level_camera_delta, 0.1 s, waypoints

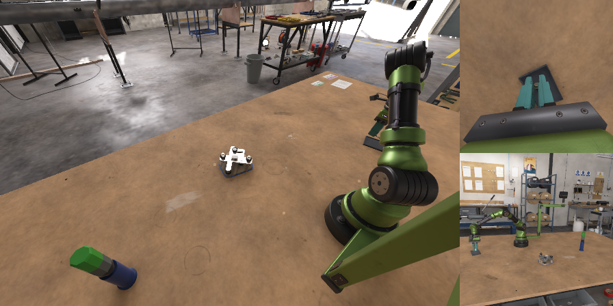R 667 496 639, -2 100 3, 82 0 58, 14. Camera 550, 0 70 71, 100 0 0

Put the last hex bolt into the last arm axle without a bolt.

R428481496510484509495
